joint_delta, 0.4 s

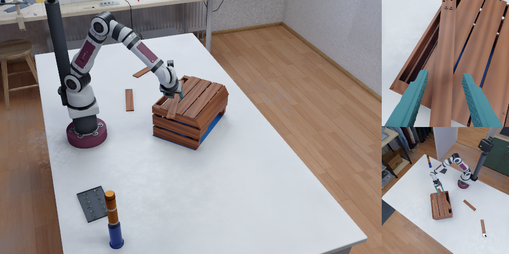R joints 42 25 104 18 82 30, 360 -122 211, 29 57 -77, 89 -46 0, 48. Camera -82 -1475 1144, 28 74 -61, 94 -35 2

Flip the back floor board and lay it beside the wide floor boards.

R619609449503689285500
